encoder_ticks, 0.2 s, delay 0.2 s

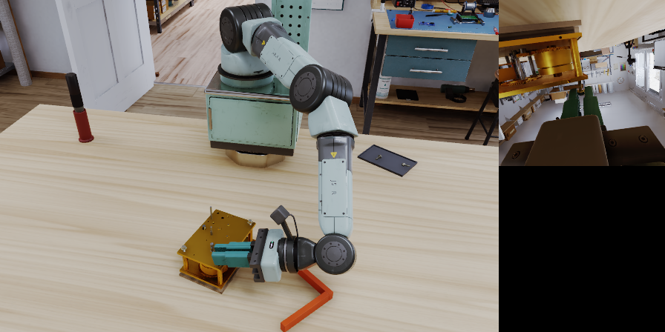R joints -39 90 -29 50 -34 88 -48, 547 26 100, -1 -98 -20, 100 -1 -2, 11. Camera 1126 196 719, -81 -16 -56, -19 98 0
1609,3078,1718,2620,1658,3052,1503,11

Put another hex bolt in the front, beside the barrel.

1610,3084,1719,2613,1659,3054,1504,0
